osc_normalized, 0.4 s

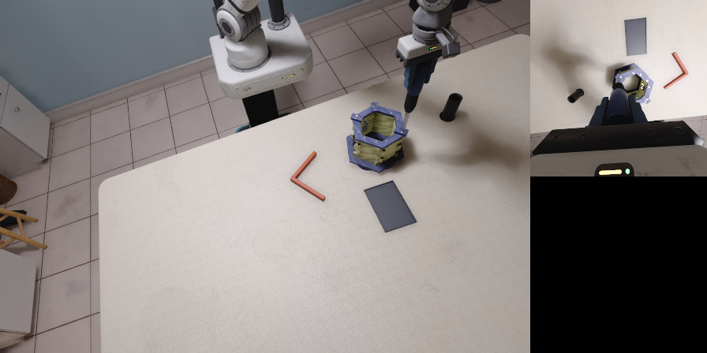R 539 358 327, 4 0 -100, 2 -100 0, 34. Base. Camera 1062 -42 937, -53 -2 -85, 23 96 -17

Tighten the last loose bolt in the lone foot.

[0.000, 0.000, -0.012, 0.000, 0.000, 0.000, 0.64, 0.000, 0.000, 0.000]
